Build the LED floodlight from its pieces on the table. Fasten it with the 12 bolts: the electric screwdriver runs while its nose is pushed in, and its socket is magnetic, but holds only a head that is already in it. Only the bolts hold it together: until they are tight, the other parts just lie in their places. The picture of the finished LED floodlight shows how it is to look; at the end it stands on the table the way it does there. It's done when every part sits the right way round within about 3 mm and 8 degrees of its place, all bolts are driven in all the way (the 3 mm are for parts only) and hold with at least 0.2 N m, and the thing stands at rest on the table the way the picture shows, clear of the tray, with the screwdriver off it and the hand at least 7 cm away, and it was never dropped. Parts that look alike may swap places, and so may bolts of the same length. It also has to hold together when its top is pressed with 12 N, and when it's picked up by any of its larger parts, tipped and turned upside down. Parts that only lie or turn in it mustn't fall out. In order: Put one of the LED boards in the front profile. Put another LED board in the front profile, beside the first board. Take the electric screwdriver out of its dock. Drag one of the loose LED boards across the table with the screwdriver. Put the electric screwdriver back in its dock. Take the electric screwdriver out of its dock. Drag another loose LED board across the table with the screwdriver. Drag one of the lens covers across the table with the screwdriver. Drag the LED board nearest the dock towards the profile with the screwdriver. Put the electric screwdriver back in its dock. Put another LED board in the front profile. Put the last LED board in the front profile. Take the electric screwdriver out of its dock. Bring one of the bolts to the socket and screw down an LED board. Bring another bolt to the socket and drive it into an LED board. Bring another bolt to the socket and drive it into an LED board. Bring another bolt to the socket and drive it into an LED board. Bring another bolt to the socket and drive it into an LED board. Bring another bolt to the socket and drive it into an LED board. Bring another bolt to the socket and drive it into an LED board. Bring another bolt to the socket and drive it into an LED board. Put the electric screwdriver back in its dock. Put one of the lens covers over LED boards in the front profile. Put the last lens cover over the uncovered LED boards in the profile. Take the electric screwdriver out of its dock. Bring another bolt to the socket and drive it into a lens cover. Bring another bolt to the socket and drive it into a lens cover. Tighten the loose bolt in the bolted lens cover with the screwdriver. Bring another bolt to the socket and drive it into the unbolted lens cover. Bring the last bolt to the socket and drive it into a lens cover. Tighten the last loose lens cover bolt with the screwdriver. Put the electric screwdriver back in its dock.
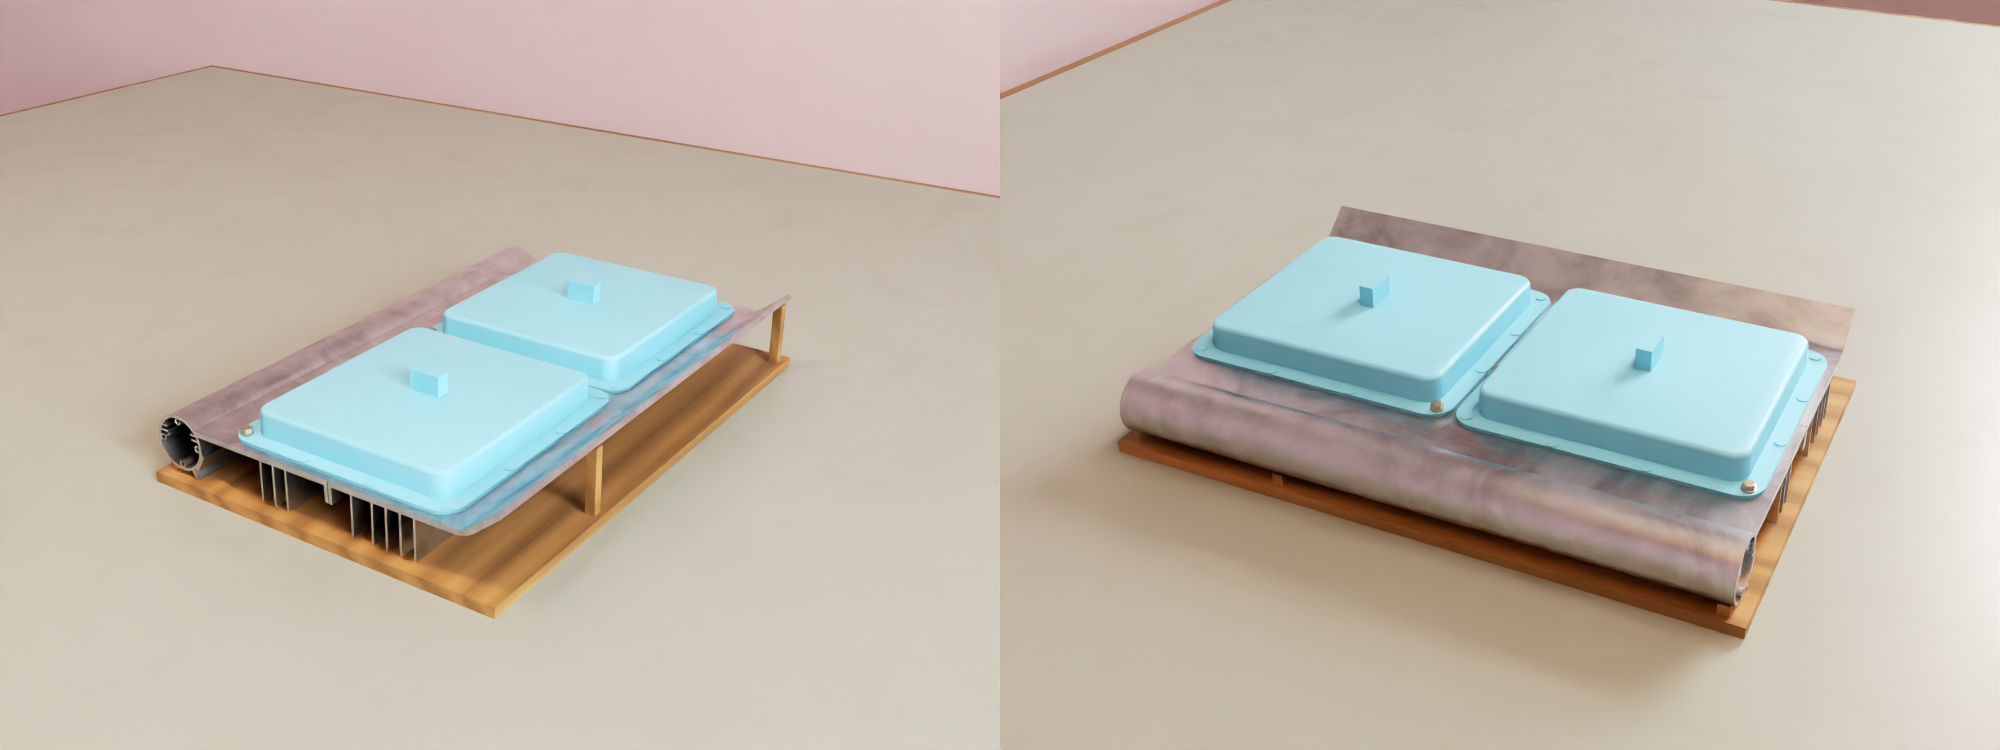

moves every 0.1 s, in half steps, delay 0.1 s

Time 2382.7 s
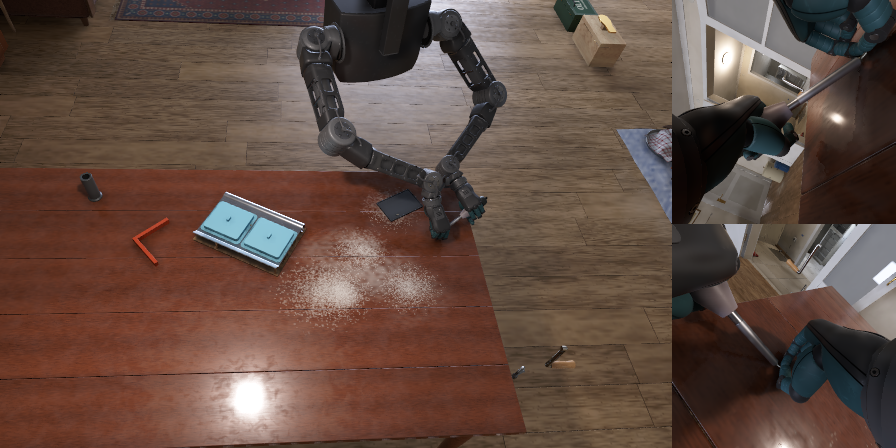C553 R621856504501600499544499410000t517541606i520550607m506545563r490543556e525773535 L659849517559574468486548587000t536438603i520466572m505467571r491470565e674797629

L498496496i501490486
hold
L498496496
L498496496
